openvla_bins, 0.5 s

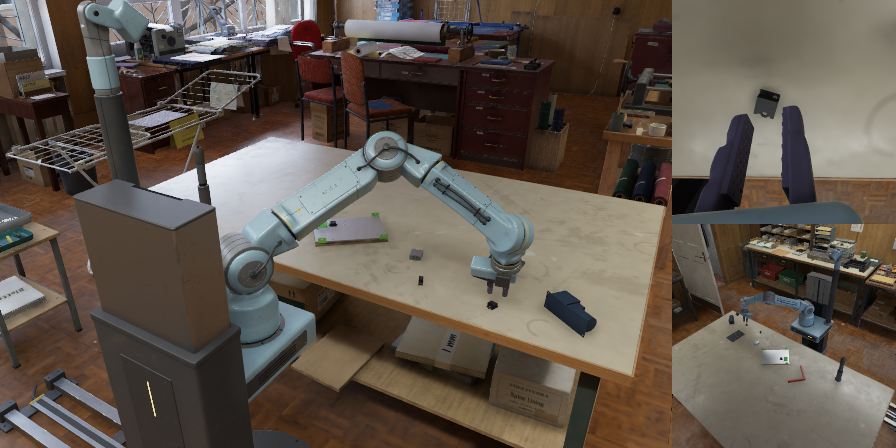R 406 163 1305, 13 74 66, 92 16 -36, 24. Base. Camera 1543, -2 -90 -44

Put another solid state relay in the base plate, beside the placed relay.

124 129 128 99 173 171 84 128 128 128
